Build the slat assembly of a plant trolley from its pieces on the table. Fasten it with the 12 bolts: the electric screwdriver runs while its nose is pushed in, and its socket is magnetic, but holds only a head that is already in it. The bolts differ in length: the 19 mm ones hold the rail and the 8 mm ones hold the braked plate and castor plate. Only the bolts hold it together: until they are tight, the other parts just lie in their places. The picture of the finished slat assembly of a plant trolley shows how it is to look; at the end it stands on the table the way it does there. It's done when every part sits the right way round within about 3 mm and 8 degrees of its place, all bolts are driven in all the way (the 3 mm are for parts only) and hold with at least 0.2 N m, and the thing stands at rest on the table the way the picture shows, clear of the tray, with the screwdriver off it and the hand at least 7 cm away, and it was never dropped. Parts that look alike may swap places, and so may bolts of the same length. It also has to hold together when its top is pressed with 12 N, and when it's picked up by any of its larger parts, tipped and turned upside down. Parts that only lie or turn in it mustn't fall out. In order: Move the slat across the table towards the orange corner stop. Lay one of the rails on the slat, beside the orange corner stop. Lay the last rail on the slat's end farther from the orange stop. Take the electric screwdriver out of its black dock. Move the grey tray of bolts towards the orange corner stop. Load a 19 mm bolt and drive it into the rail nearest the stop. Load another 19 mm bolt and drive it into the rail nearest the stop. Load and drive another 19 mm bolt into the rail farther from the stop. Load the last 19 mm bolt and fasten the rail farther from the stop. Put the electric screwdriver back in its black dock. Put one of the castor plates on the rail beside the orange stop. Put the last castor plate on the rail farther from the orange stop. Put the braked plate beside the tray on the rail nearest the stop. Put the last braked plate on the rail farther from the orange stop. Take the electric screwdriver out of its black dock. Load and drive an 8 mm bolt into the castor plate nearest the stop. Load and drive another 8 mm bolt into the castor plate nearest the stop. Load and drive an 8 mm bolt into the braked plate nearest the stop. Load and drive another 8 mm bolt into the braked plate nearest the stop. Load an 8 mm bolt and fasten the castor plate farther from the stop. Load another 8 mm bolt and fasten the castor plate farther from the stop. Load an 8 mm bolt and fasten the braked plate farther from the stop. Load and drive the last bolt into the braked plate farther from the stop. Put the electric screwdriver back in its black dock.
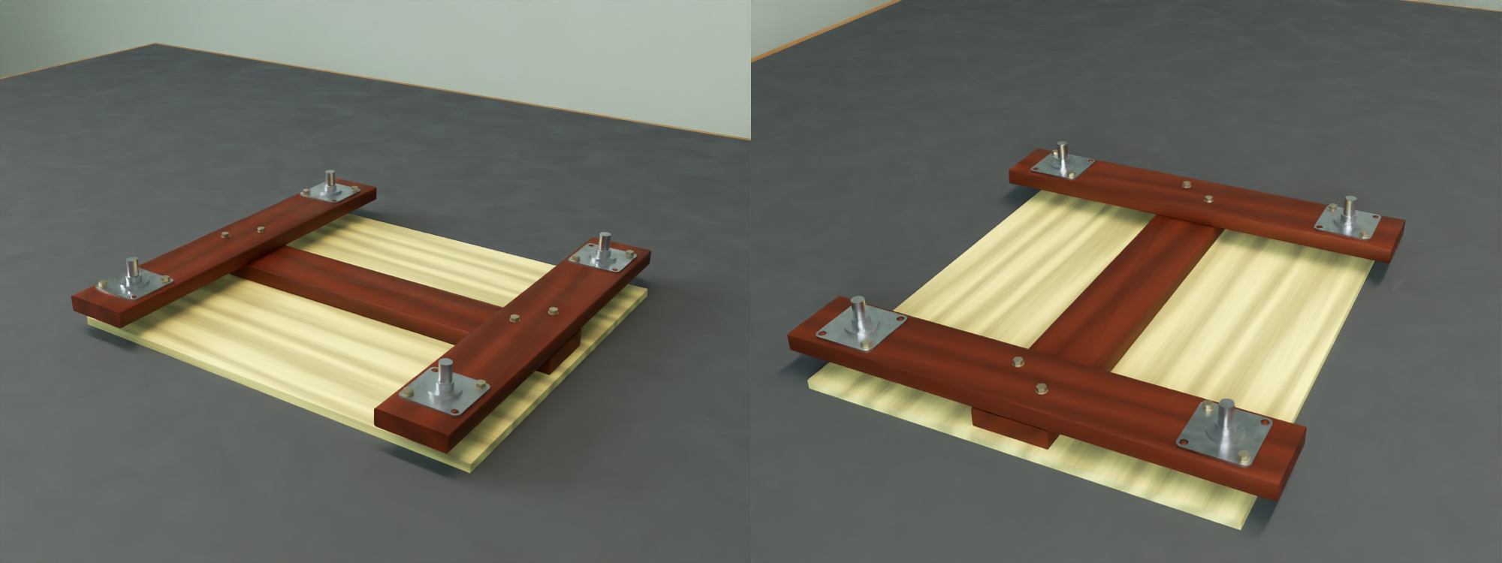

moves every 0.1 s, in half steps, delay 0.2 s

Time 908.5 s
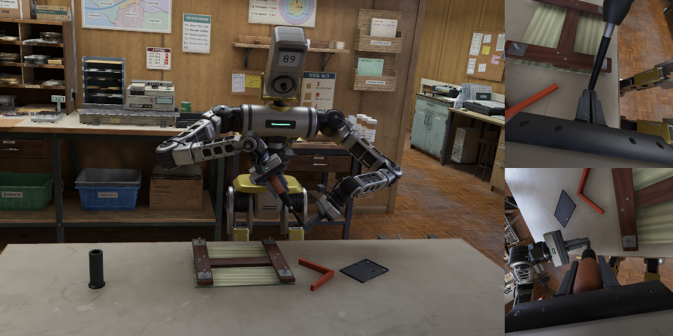C516 R534632636557582506419557489034e435606648 L557664638434574494491500600002e642624695

R506510502
L491490499498500506500
R503506502501500498500 L489490498498500518500
L489492498497500529500
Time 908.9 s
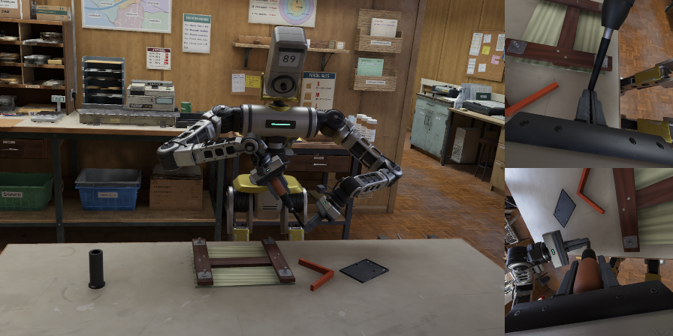C516 R535633636557582506419557489034e436607648 L557665638434575494491500600002e642624695

L489494498496500534500
L489494498496500531500
L491492496495500521500
R503504502
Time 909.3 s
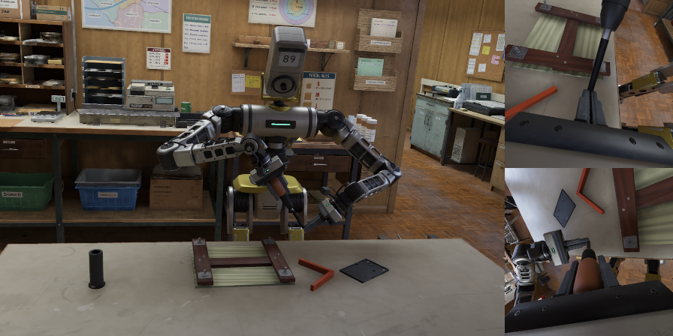C516 R535633636557582506419557489034e436607648 L557665638424565493491499600002e642626699

R499496502
R494490501
R496492502
hold
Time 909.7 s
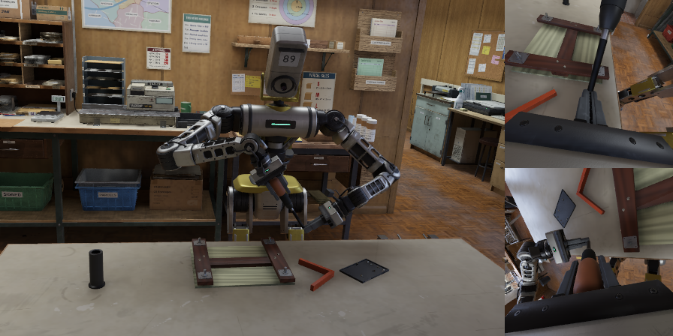C516 R535633636557582506419557489034e436607648 L556665638419559493491500600002e642627701

hold
hold
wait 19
L498500499499498502514
hold
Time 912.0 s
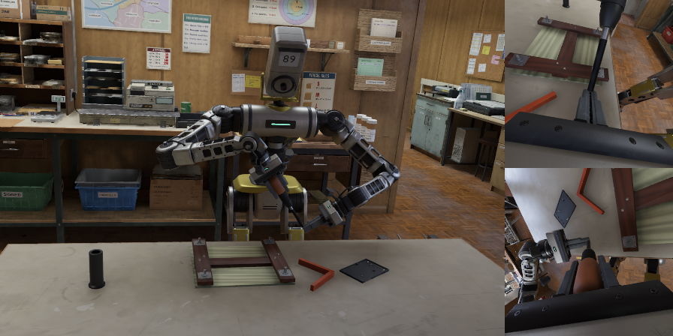C516 R534632636557582505419557489034e435606649 L556664638419558493491500600002e642627701

L498500499500500500500
hold
L502498501
R499496502 L508494503
